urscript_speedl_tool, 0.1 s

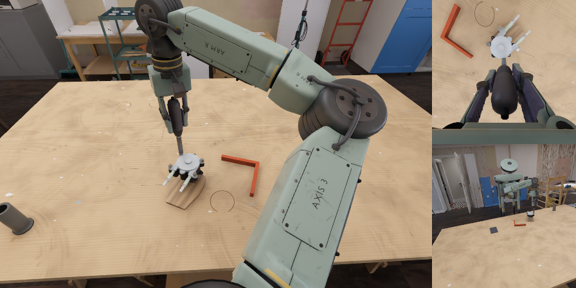R -105 339 451, -1 100 -1, -92 -1 -40, 31. Base. Camera 556, 0 68 73, 100 0 0

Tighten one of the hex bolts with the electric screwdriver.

speedl(in_tool([-0.001, -0.001, 0.010, 0.00, 0.00, 0.00]), a=5)
rq_move(223)
set_base([0.000, 0.000, 0.00])
